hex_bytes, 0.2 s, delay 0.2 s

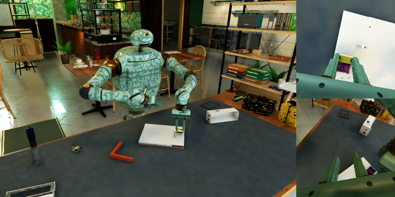R 71 579 1256, 73 50 46, 67 -43 -60, 30. L 197 684 1134, -5 97 -26, -98 0 17, 30. Base. Camera 1505, 0 39 92, 100 0 0

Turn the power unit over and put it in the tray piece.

800800800800800800B9A7F27FA8208067E3802FFF800800800
